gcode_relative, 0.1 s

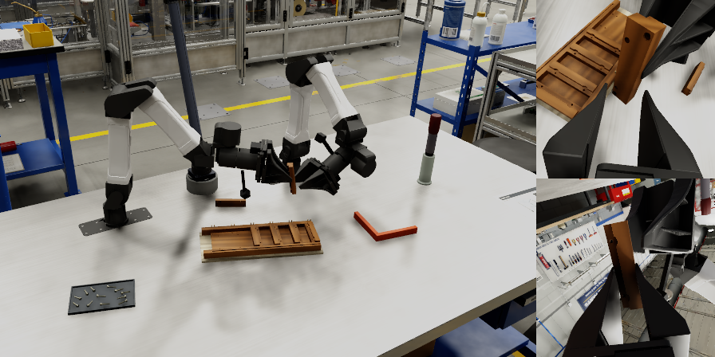R 303 123 148, 56 83 -9, -82 56 11, 21. L 309 154 128, 1 -86 -52, -100 -1 0, 39. Camera 1417 -640 873, -75 47 -48, 52 85 2

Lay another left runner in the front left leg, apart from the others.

T1 G91 G1 X1.7 Y-2.0 Z-4.2 A-2.2 B-0.8 C0.1 S10.8
T2 G91 G1 X-2.6 Y2.7 Z2.6 A0.8 B0.2 C-0.8 S41.8
